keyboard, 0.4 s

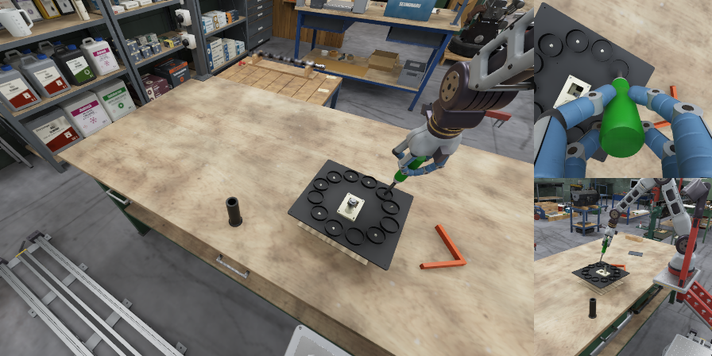R 372 413 413, 14 96 24, 99 -12 -10, 11, tips 21 -14 144, 18 13 145, -18 4 141, -18 -5 142. Base. Head 30 48. Camera 684, 0 74 67, 100 0 0

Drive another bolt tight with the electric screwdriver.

> r3 x11
